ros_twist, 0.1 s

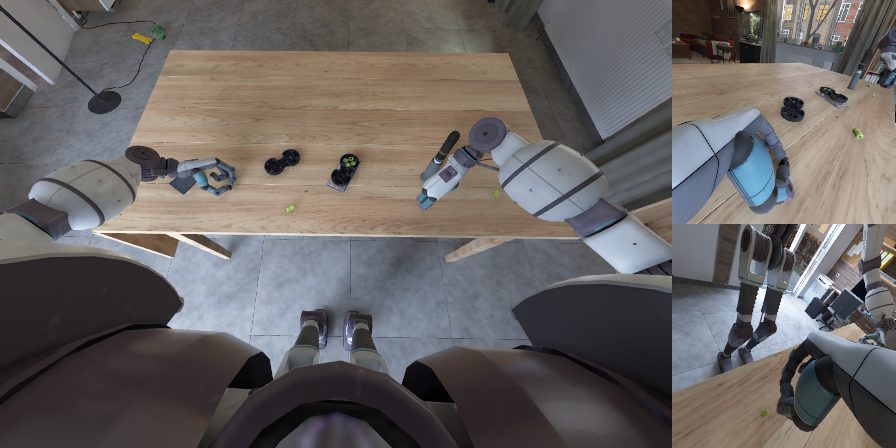R 464 -286 827, 0 0 -100, -57 82 0, 0, tips 24 50 133, 30 63 134, 9 56 80. L 516 422 774, -32 -55 -77, -86 50 0, 4, tips 24 -40 134, 27 -72 135, 9 -56 79. Base. Camera 108 3 1504, 36 2 -93, 6 -100 0

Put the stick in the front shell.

right_twist: {linear: {x: 0.000, y: 0.000, z: 0.000}, angular: {x: 0.00, y: 0.00, z: 0.00}}
right_gripper: {position: 0.000}
right_thumb: {thumb_x: 0.000, thumb_y: 0.000, thumb_z: 0.000}
right_index: {index_x: 0.000, index_y: 0.000, index_z: 0.000}
right_middle: {middle_x: 0.000, middle_y: 0.000, middle_z: 0.000}
left_twist: {linear: {x: 0.011, y: -0.045, z: 0.046}, angular: {x: 0.20, y: -0.19, z: -0.04}}
left_gripper: {position: 0.000}
left_thumb: {thumb_x: 0.000, thumb_y: 0.000, thumb_z: 0.000}
left_index: {index_x: 0.000, index_y: 0.000, index_z: 0.000}
left_middle: {middle_x: 0.000, middle_y: 0.000, middle_z: 0.000}
cmd_vel: {linear: {x: 0.000, y: 0.000}, angular: {z: 0.00}}
